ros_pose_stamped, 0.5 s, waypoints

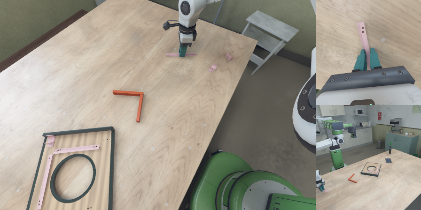R 675 -395 15, 0 1 -100, 56 -83 -1, 15. Base. Head -57 63. Camera 476 142 531, 24 -38 -89, -84 -54 0
pose: {position: {x: 0.6750, y: -0.3949, z: 0.0148}, orientation: {x: -0.957, y: -0.291, z: 0.001, w: 0.004}}
gripper: {position: 0.0153}
base: {forward: 0.0000, left: 0.0000, turn_left: 0.000}
head: {pan: -1.000, tilt: 1.104}

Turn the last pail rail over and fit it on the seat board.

pose: {position: {x: 0.6753, y: -0.3954, z: 0.0132}, orientation: {x: -0.957, y: -0.291, z: 0.001, w: 0.003}}
